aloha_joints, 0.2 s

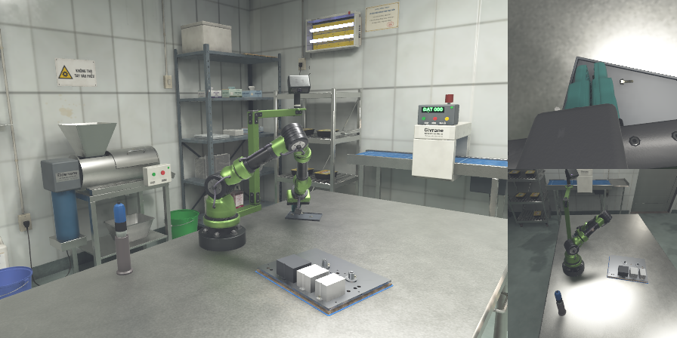R joints -20 55 59 122 -11 11 -71, 14 434 790, -50 49 -71, 70 71 -1, 6. Camera 948 -901 1259, -65 74 -18, 75 66 -2
[-0.352, 0.963, 1.035, 2.127, -0.201, 0.190, -1.231, 0.06]

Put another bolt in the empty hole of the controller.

[-0.275, 0.891, 1.097, 2.168, -0.157, 0.232, -1.187, 0.00]
